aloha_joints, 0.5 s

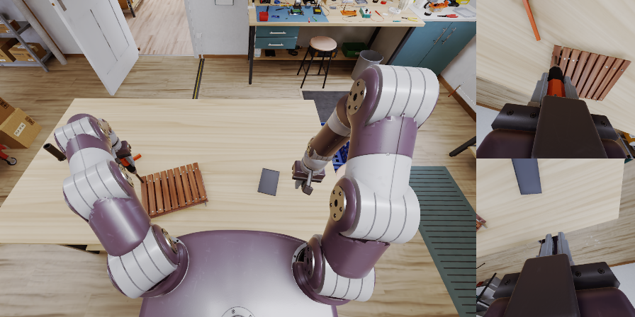R joints 7 24 16 126 1 14 -2, 351 -221 1054, -1 1 -100, -11 -99 -1, 12. L joints 37 59 23 51 0 47 -17, 474 501 976, -1 0 -100, 34 -94 0, 31. Torso joints 867. Base. Camera 13 2 1731, 55 1 -83, 2 -100 0
[0.652, 1.025, 0.409, 0.893, -0.003, 0.812, -0.303, 0.33, 0.114, 0.426, 0.281, 2.198, 0.021, 0.239, -0.026, 0.13, 0.867, 0.000, 0.000, 0.000]

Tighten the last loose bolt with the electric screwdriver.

[0.651, 1.035, 0.407, 0.886, -0.010, 0.811, -0.297, 0.00, 0.113, 0.426, 0.280, 2.198, 0.021, 0.241, -0.025, 0.13, 0.867, 0.000, 0.000, 0.000]
